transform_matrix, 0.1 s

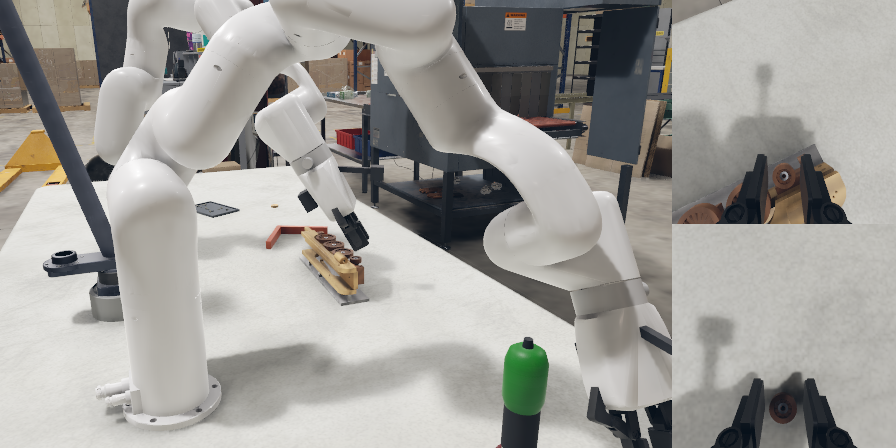R 529 -658 792, 0 -50 -87, -100 0 0, 32. L 425 -85 878, 45 -21 -87, -43 -90 0, 26. Camera 37 -1019 1201, 34 90 -29, 94 -35 -1
right matrix: 0.000 -1.000 0.001 0.529 -0.866 0.000 -0.500 -0.658 0.500 -0.001 -0.866 0.792; gripper: 0.032
left matrix: 0.783 -0.431 0.448 0.425 -0.374 -0.902 -0.214 -0.085 0.497 0.000 -0.868 0.878; gripper: 0.026

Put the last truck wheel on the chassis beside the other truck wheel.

right gripper: 0.019
left matrix: 0.784 -0.431 0.447 0.425 -0.374 -0.902 -0.213 -0.085 0.496 0.000 -0.869 0.878
